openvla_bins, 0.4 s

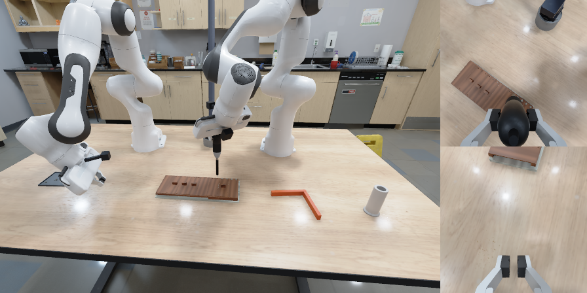R -439 127 760, 52 67 53, 21 50 -84, 9. L -11 -40 761, -26 54 80, 87 -24 44, 33. Camera 532, -1 -89 -46

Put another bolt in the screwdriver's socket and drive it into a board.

57 129 142 118 101 155 31 128 128 128 128 128 128 4
